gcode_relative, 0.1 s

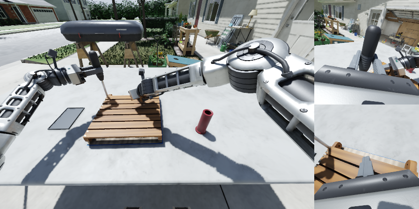R 612 113 69, 66 41 -62, 53 -85 0, 0. L 619 278 213, 65 -76 -3, -76 -65 0, 34. Base. Head 0 40. Camera 123 0 406, 77 0 -64, 0 -100 0

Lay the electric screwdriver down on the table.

T1 G91 G1 X0.0 Y0.0 Z0.0 A0.0 B0.0 C0.0 S0.3
T2 G91 G1 X0.3 Y-0.1 Z-1.5 A0.0 B0.0 C0.0 S23.6
